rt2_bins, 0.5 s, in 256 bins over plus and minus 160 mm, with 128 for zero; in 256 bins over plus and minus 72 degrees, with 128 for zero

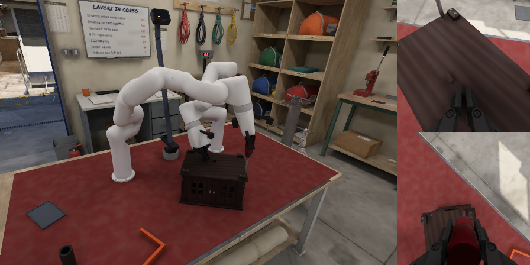R 565 96 347, 23 23 -95, 70 -71 -1, 36. L 374 5 204, 59 10 -80, 18 -98 0, 7. Camera 1110 -556 762, -74 52 -42, 55 83 5

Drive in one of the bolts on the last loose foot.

0 105 143 141 128 128 128 179 128 129 134 128 128 128 230
